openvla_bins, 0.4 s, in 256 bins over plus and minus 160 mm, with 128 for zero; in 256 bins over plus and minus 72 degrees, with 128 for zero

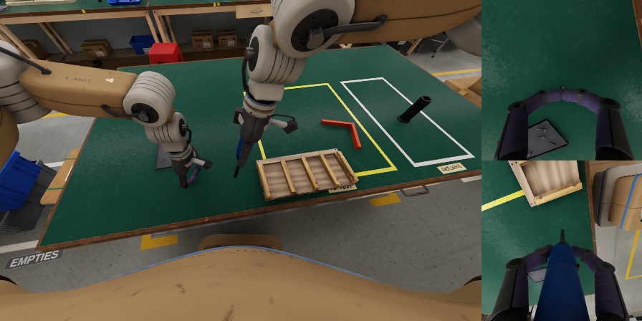R 5 -17 419, -19 55 81, -17 80 -58, 24, tips 0 -20 146, 0 21 147. L -156 57 547, 2 54 84, -31 80 -51, 0, tips 0 8 129, 0 -6 130. Base. Head 0 57. Camera 509, 0 -54 -84

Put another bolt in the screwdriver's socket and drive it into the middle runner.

128 128 128 128 128 128 19 128 128 128 128 128 128 146 132 126 130 137 108 0 128 128 128 128 128 128 128 128 128 128 128
